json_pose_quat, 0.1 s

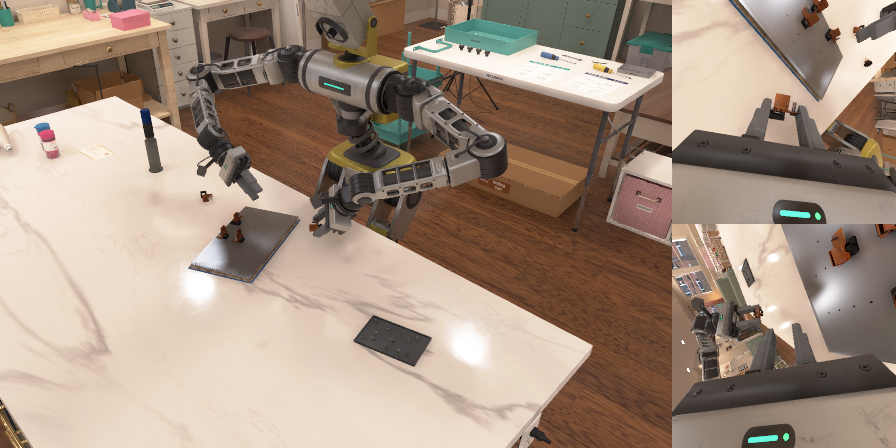R 376 -52 896, 0 85 -52, 1 -52 -85, 24. L 353 162 869, 5 -66 -75, -63 -61 49, 35. Base. Camera 1246 1035 1683, -62 -56 -54, -67 74 0
{"right": {"position": [0.376, -0.052, 0.896], "rotation": [0.488, -0.873, -0.003, -0.003], "gripper": 0.024}, "left": {"position": [0.353, 0.162, 0.869], "rotation": [0.323, 0.886, -0.302, 0.139], "gripper": 0.035}, "base": [0.000, 0.000, 0.000]}

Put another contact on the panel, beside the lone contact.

{"right": {"position": [0.377, -0.052, 0.896], "rotation": [0.489, -0.873, -0.003, -0.004]}, "left": {"position": [0.361, 0.109, 0.875], "rotation": [0.334, 0.817, -0.423, 0.204], "gripper": 0.029}}
